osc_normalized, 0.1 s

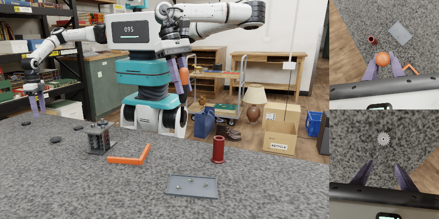R 334 -482 58, 0 0 -100, -87 -50 0, 69. L 357 355 263, 9 31 -95, 95 -32 -1, 31. Base. Camera 1063 647 451, -84 -44 -32, -45 89 -3

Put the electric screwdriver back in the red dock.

[0.000, 0.000, 0.000, 0.000, 0.000, 0.000, -0.08, -0.039, 0.135, -0.020, 0.012, -0.005, 0.091, 0.67, 0.000, 0.000, 0.000]
